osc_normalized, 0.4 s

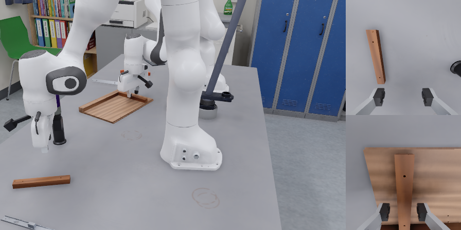R 372 -69 36, 1 2 -100, 33 94 2, 44. L 455 561 105, 0 0 -100, 40 -92 0, 60. Camera -71 1325 632, 15 -89 -44, -98 -19 5

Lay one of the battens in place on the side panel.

[0.009, -0.002, -0.057, 0.000, 0.000, 0.000, -0.09, 0.000, -0.001, 0.000, 0.000, 0.000, 0.000, -0.51]
